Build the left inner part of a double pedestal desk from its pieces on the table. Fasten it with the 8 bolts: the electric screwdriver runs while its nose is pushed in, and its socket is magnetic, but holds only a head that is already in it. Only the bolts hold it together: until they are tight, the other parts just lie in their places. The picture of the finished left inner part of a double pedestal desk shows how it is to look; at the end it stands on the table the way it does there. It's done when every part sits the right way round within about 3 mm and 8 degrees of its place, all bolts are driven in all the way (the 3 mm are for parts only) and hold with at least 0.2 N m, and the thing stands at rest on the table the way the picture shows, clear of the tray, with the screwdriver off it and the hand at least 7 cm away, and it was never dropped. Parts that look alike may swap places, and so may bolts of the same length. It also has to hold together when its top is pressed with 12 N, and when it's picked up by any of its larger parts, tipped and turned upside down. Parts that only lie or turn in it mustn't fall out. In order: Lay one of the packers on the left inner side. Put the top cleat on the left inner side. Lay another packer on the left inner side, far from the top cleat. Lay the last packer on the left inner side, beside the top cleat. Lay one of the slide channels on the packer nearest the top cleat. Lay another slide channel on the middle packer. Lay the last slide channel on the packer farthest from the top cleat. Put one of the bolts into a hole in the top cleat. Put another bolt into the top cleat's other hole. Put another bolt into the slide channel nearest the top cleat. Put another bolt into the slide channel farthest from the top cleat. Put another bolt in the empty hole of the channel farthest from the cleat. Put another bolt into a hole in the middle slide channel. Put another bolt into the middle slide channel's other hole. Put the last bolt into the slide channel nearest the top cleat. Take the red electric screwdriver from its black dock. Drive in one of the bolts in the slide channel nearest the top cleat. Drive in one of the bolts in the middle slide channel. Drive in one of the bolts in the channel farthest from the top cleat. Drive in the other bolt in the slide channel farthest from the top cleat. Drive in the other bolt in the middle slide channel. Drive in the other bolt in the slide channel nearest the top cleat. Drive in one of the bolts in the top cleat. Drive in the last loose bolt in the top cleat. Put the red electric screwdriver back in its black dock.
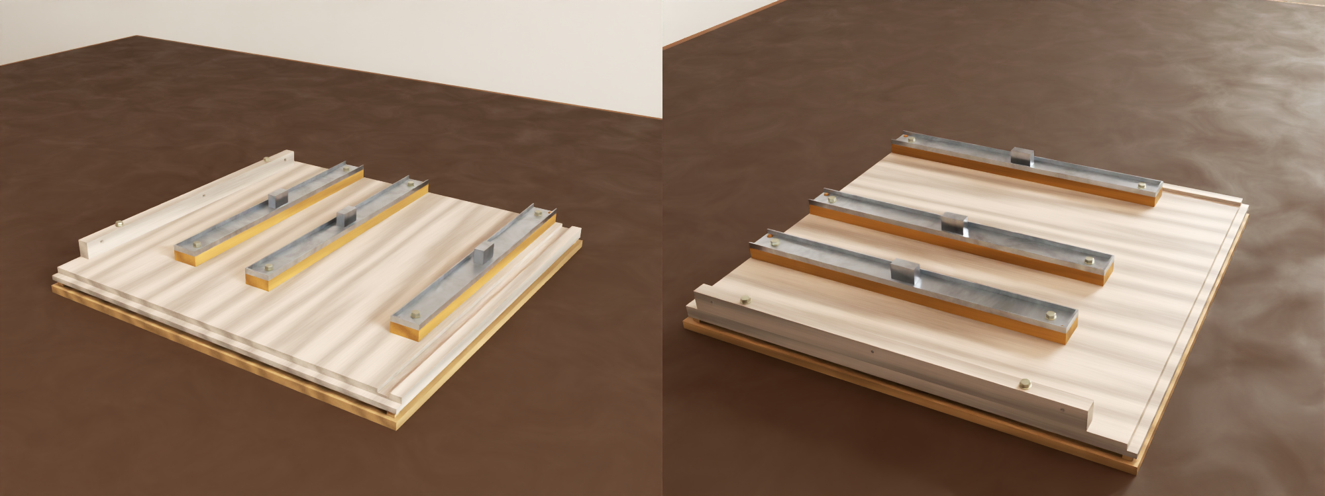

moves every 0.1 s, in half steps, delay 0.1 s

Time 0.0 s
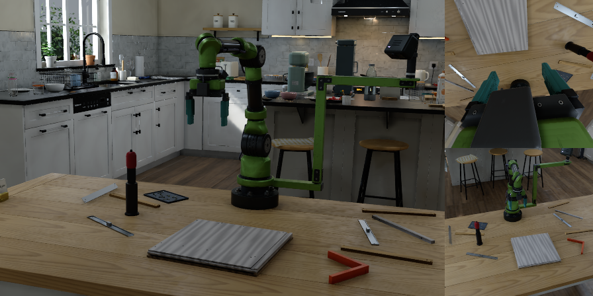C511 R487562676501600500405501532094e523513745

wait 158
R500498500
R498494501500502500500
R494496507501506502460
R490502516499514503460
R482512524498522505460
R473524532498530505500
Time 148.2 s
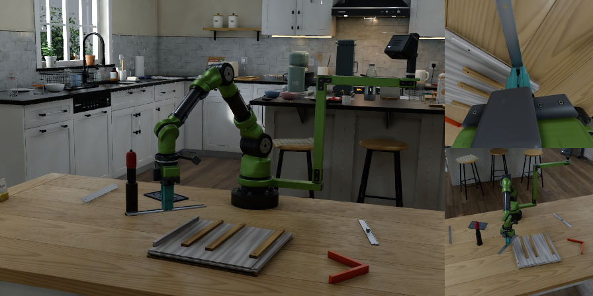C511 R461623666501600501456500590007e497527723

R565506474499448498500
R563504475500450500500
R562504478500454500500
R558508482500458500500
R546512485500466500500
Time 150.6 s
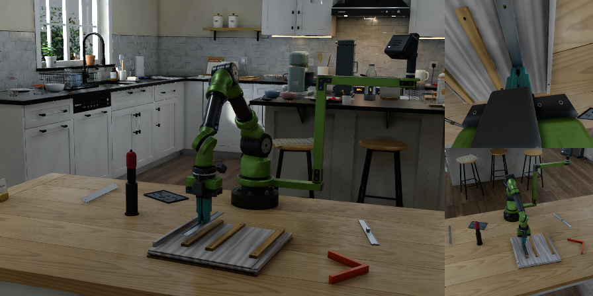C511 R486630657500600501409500541007e500528719

R499516498498498501500
R501516497
R502512499
R500508500
R498506501
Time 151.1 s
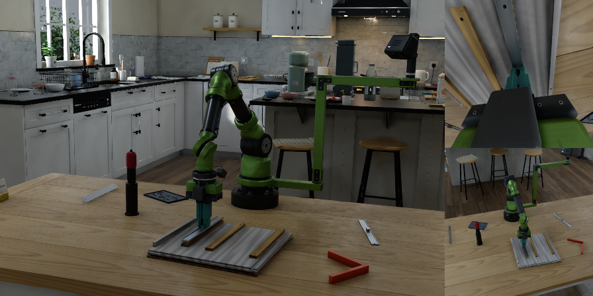C511 R486634656500600500408500540007e500529717

R500504500
R500504500
R500504500
R500504500
hold
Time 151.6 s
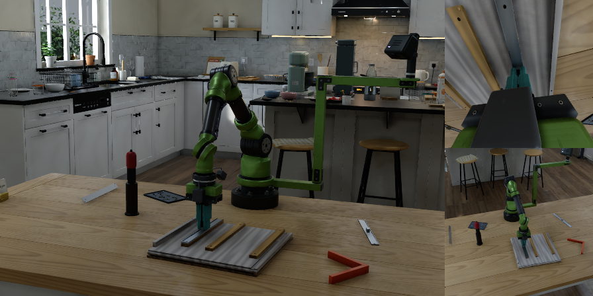C511 R486635656500600500408500540007e499530716

R500502500
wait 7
R500504500
R500506500
hold
hold
hold
hold
hold
hold
Re527496487
hold
hold
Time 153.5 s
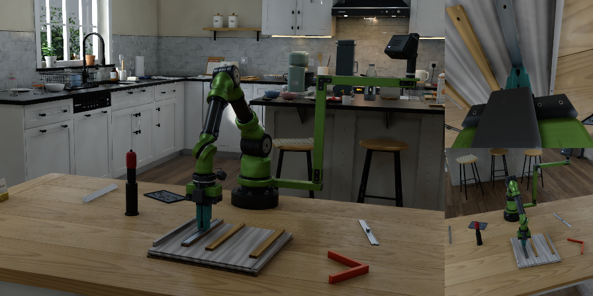C511 R486635656500600500408500540007e501529715

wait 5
R500504500
R500502500500500500514
R500500500500500500509
hold
hold
hold
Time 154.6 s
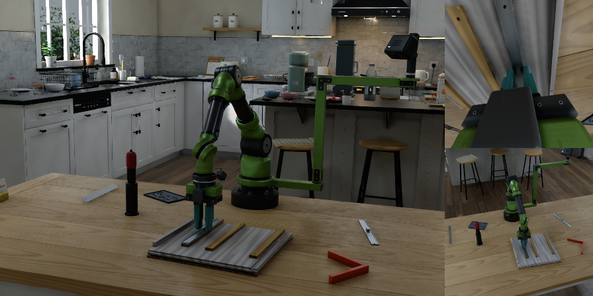C511 R486635656500600500408500540017e503529715

hold
hold
R500494500
R500486500500500500524
R500470500
R500452500
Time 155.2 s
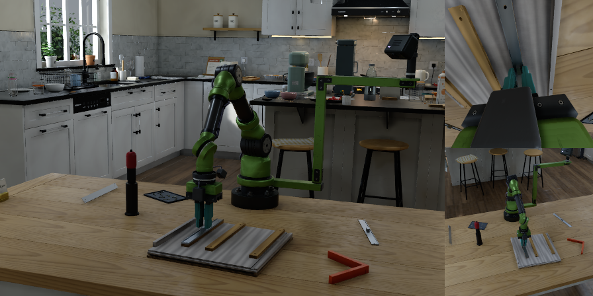C511 R486632656500600500408500540018e503528716

R500444500
R499446498
R499458498
R500474500
hold
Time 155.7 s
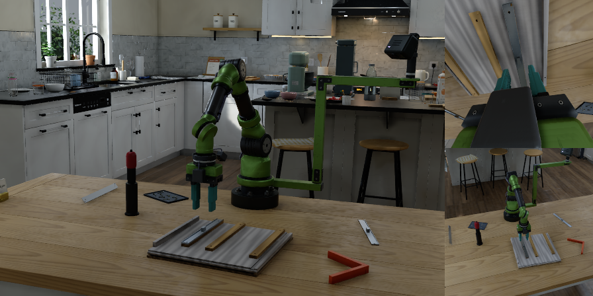C511 R486620656500600500408500540040e506524721

R500498500
hold
hold
Re515498495
hold
hold
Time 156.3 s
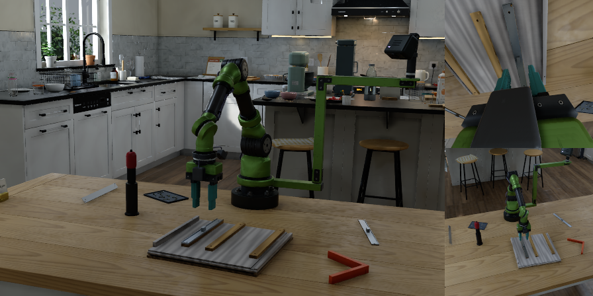C511 R486619656500600500408500540040e508524721

hold
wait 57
R497496499
R493492499500504500500
R478486501500510500500
R462484500500518500500
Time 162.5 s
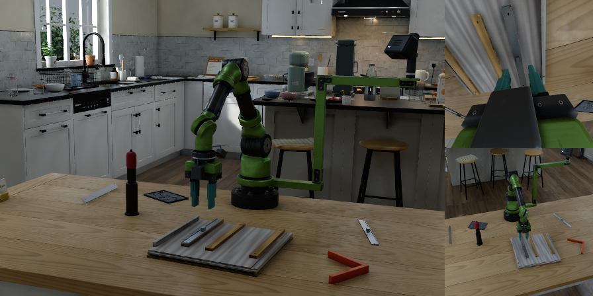C511 R484618656500600500410500543040e508524721

R443486496500530500500
R429490494500538500500
R413494498500544500500
R402498504500550500500
R400502507500552500500
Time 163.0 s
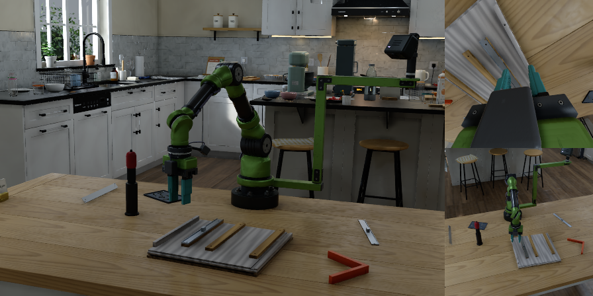C511 R463615656501600500432500573040e501528717

R402504512498550501500
R406504522498550501500
R405500529500550500500
R405500533500550500500
R405504538500550500500
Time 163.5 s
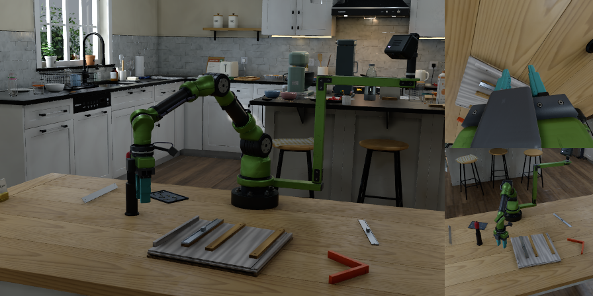C511 R437616662501600500474500596040e490537714

R408504545501548502500
R414504551499548503500
R420506560498550501500
R421510568500550500500
R424512569500548500500
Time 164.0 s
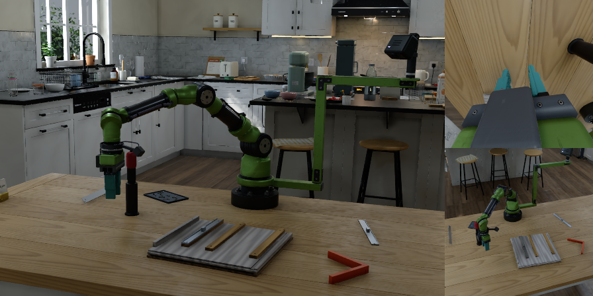C511 R413617677501600500521500598040e479545717

R429512571500548500500
R435510574501548502500
R437508578501546502500
R445508581500546500500
R452510582500546500500
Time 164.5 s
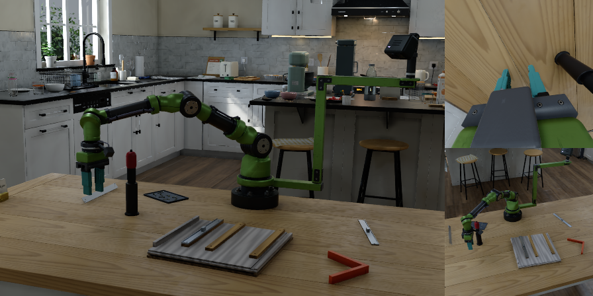C511 R396620698501600500562500579040e468553724

R458510586500546500500
R464510589501546502500
R471512593501546502500
R478512594500546500500
R482512594500546500500
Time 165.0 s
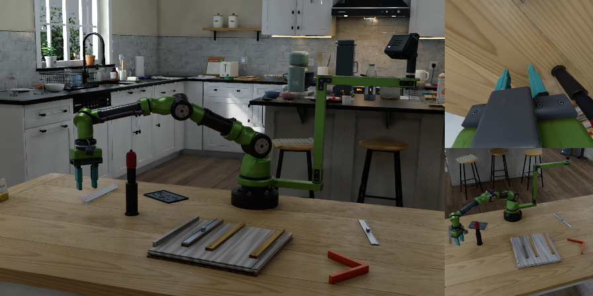C511 R387623723500600500590500545040e463555733

R484512594500546500500
R493512594500546500500
R500514590500546500500
R503514591501546502500e497496517
R505518595500546500500e496504511
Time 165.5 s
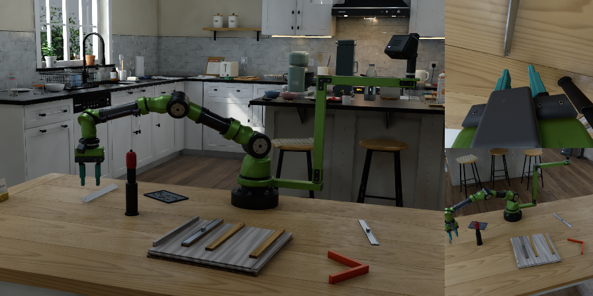C511 R385627749500600500600500501040e461554741

R506522588500542500500e492514511
R504522580500536500500e489520510
R504520560500528500500
R504516542500520500500e493514503
R502512523500512500500
